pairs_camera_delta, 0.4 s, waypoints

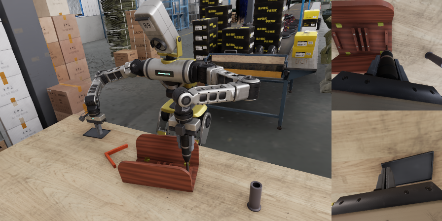R -399 132 1354, 12 90 42, -90 -8 43, 2. L 79 140 876, 10 89 44, 85 15 -50, 37. Base. Camera 1462, -10 -90 -43

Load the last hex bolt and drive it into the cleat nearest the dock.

R: position x=+39 y=+9 z=-67 rotation rx=-4.1 ry=+29.5 rz=-8.8 grip=-2 | L: position x=-46 y=-47 z=+0 rotation rx=-1.2 ry=-10.5 rz=-5.3 grip=-37 | base forward=+0 left=+0 turn_left=+0.0
